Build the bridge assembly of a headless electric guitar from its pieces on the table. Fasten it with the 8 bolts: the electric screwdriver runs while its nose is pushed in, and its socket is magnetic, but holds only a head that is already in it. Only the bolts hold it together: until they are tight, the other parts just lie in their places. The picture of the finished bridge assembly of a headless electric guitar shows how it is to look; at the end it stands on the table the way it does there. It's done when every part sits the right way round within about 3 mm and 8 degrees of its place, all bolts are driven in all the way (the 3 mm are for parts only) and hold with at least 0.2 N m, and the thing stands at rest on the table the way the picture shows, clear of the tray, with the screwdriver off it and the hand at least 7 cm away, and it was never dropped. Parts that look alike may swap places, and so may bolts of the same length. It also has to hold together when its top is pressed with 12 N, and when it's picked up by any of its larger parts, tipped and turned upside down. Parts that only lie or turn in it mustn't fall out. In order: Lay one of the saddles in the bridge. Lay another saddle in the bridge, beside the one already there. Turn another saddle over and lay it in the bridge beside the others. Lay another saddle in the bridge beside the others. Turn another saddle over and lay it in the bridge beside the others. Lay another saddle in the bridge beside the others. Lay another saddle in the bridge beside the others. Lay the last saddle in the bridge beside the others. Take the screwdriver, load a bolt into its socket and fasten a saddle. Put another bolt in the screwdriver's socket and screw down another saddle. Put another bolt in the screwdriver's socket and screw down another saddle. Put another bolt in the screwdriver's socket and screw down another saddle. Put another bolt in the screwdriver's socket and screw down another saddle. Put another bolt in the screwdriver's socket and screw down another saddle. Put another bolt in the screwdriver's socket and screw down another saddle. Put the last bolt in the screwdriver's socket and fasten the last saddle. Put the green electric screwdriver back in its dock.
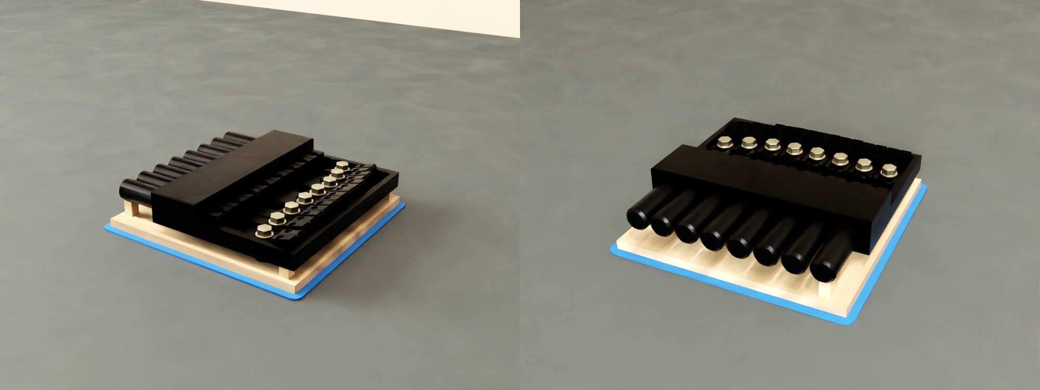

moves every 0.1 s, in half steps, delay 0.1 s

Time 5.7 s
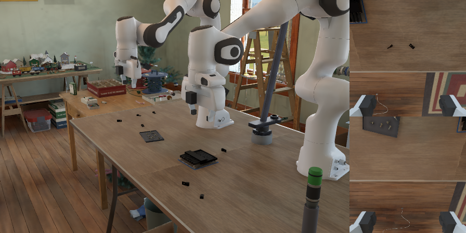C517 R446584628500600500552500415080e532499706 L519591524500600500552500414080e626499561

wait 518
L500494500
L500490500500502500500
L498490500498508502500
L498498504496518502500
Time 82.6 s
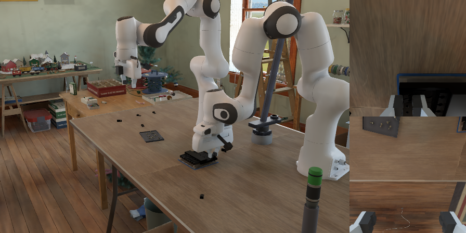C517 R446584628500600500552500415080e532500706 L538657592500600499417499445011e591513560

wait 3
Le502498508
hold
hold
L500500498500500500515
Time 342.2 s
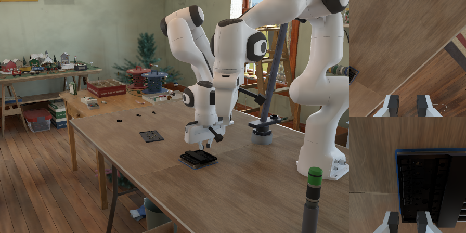C517 R530651603501600500416501447022e508517680 L536585493500600499471499404022e623499569

R477482521504520498500
R464486537508534498500
R454490552510548498516
R441498568512558500500
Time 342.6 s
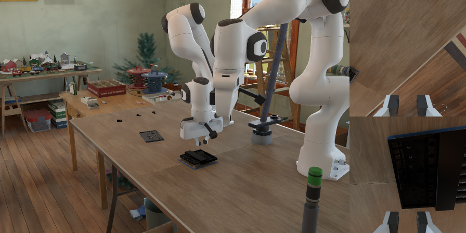C517 R526648608502600503409503459022e509514685 L536585493500600500471499404022e623499569

R435504577514564503500
R429504583516568503500
R429500583518568503500
R427502583518566505500
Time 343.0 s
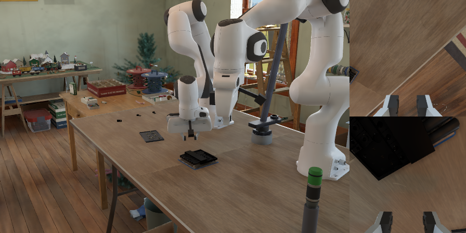C517 R512648623504599511400504505038e512509693 L536585493500600500471500404022e623499569

R429502581518566509500
R429500579518566511500
R431496577520564511500
R431500577519564513500
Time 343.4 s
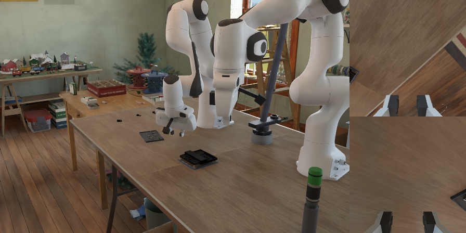C517 R497648641507598520415496552038e515506698 L536585493500600500471499404022e623499569

R435504579519564515500
R437504583519564515500
R436504585521564517500
R432504585521562519500
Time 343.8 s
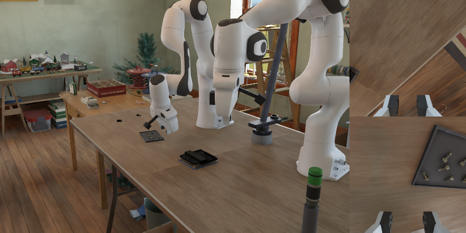C517 R483649658510595529450480584038e515505702 L536585493500600499471499404022e623499569

R431504583521562521500
R429504581521560521500
R431504579523560523500
R431502581523560525500
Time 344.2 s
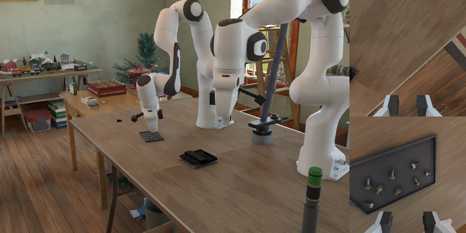C517 R469649676513592538497462593038e510506705 L536585493500600499471499404022e623499569

R433500581523558527500
R431500579525558527500
R429502575525558529500
R427506577525556531500
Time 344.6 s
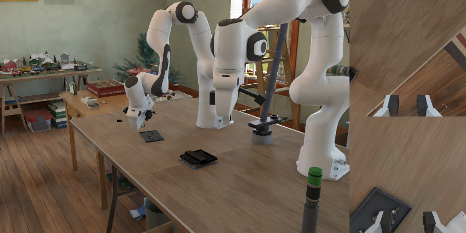C517 R455650693516587546544452576038e505509707 L536585493500600499471499404022e623499569

R427508579525554531500
R429506579527554533500
R429504579527554535500
R429502579527552535500
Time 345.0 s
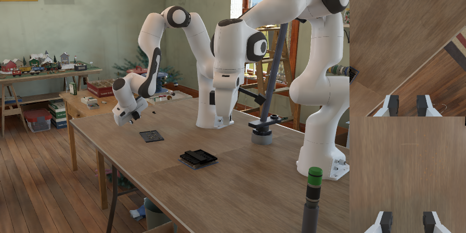C517 R440651710519582554580455540038e497514709 L536585493500600499471499404022e623499569

R429502579527550535500
R431502575529550537500
R435504571527546537500
R441510564525540535500
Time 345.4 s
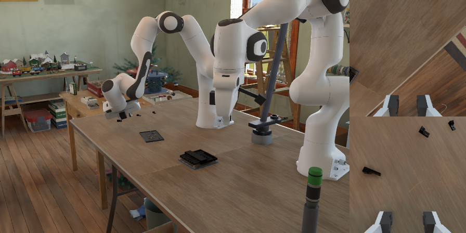C517 R426651726522576561597475497038e489520709 L536585493500600499471499404022e623499569

R448516552521530529500
R463522535515520521500
R477522521510512512500
R490520508
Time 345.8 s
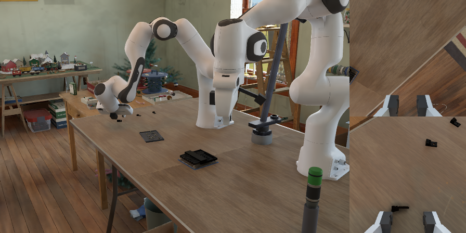C517 R415654738523571566595497470038e482527709 L536585493500600499471499404022e623499569

R496516502
hold
hold
hold
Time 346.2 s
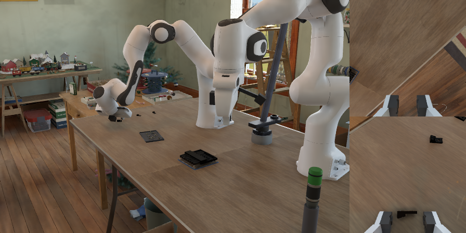C517 R414657739523570567595500468038e480530708 L536585493500600499471499404022e623499569

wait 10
R500502500
R500504500
R500508500
R500512502
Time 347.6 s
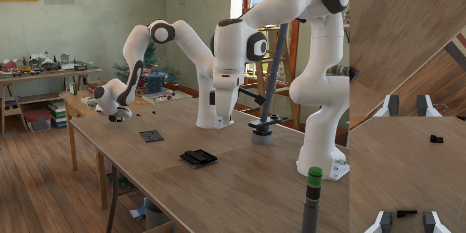C517 R414657739522570567595500469038e480530708 L536585493500600499471499404022e623499569

R500514502
R500512500
R500508500
R500506500
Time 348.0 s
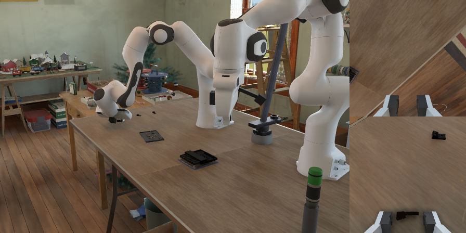C517 R414660739522570567595500469038e479532708 L536585493500600499471499404022e623499569

hold
R500502500500500500481
hold
hold
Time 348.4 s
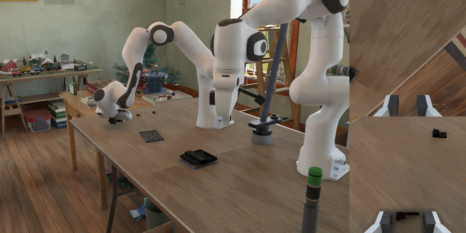C517 R414661739522570567595500469038e479533708 L536585493500600499471499404022e623499569

hold
hold
hold
hold
R500500500500500500490
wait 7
Re503500486
hold
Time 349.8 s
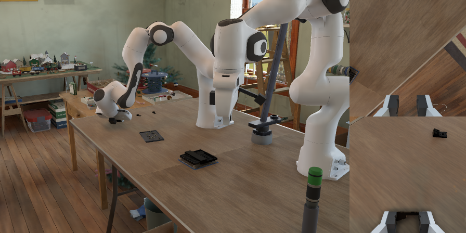C517 R414661739522571567595500469027e479533708 L536585493500600499471499404022e623499569

hold
R500500500
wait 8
R502496498
R504490494498498498500
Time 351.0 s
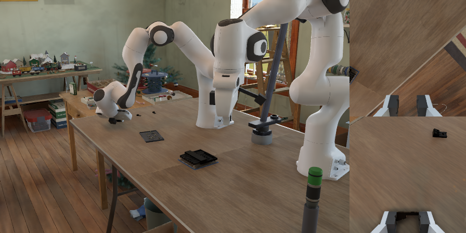C517 R414661739522570567595500469027e479533706 L536585493500600499471499404022e623499569

R509484482496492494500
R517480471493486486500
R528478447489476478500
R539478430485468471500
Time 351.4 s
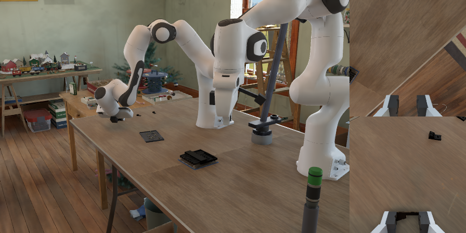C517 R417657735522572566597492477027e481530706 L536585493500600499471499404022e623499569

R546480412481462467500
R548482406479460463500
R550484402480458461500
R550486402479456463500
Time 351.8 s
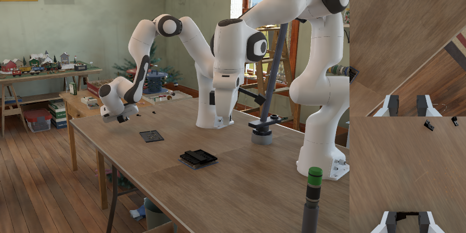C517 R426653716521575563594467508027e487523705 L536585493500600500471499404022e623499568

R548490402479456465500
R546492404479456463500
R550494408479456463500
R554496410479454465500
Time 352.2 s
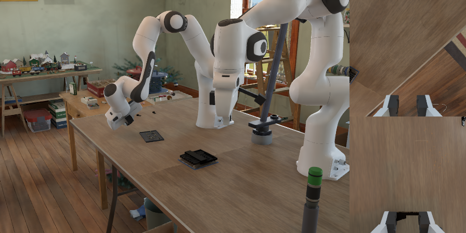C517 R436651696521578559574448543027e492519702 L536585493500600500471499404022e623499569

R554498408479454467500
R552500404479454467500
R552502402479452467500
R550502402479452467500
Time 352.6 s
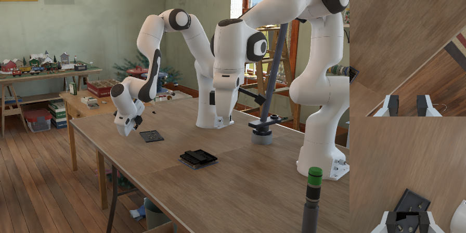C517 R447651676520581554540442571027e496517699 L536585493500600499471499404022e623499569

R550502404479452469500
R550504406479452469500
R548502406479450469500
R546500408479452471500
